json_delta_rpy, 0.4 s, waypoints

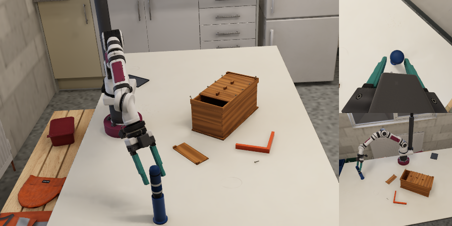R 198 -568 168, 32 -38 -87, -77 -64 0, 50. Camera 363 -1603 975, -8 87 -49, 100 5 -8

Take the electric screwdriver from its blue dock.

{"arm": {"position": {"x": 11.7, "y": -16.3, "z": -35.3}, "rotation": {"roll": -0.2, "pitch": -0.1, "yaw": 0.0}}}
